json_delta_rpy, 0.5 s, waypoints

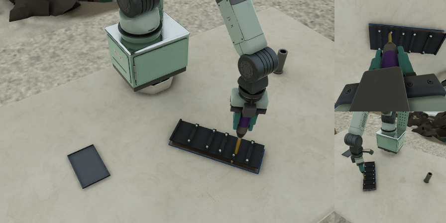R 524 22 186, 0 0 -100, -63 -78 0, 33. Camera 944 -500 898, -59 36 -72, 53 85 -1

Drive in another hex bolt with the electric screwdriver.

{"arm": {"position": {"x": -3.3, "y": -4.2, "z": -10.2}, "rotation": {"roll": 0.0, "pitch": 0.1, "yaw": -0.3}, "grip": 0.00}}
